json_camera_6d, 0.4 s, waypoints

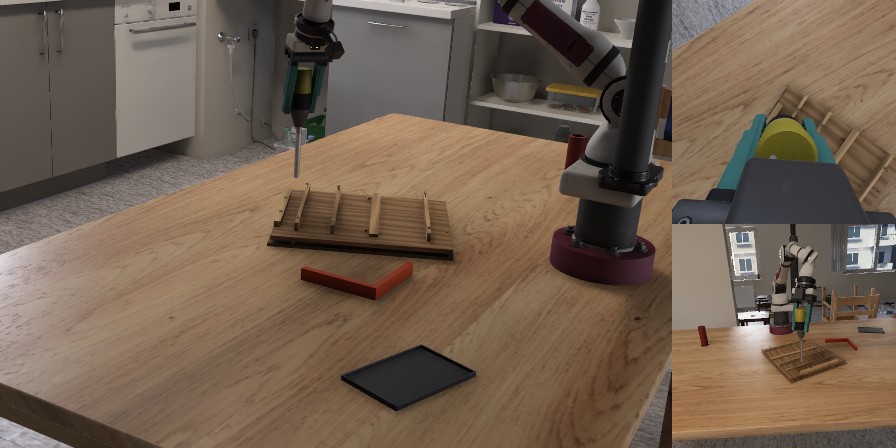R -68 -218 1754, -19 81 55, 90 -8 43, 38. Camera 567, 6 -94 -32
{"arm": {"position": [-0.068, -0.218, 1.754], "rotation": [-0.391, -0.579, 0.715, 0.901, -0.082, 0.426], "gripper": 0.038}}

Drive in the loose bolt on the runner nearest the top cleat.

{"arm": {"position": [-0.048, -0.228, 1.784], "rotation": [-0.329, -0.587, 0.740, 0.930, -0.064, 0.363], "gripper": 0.028}}
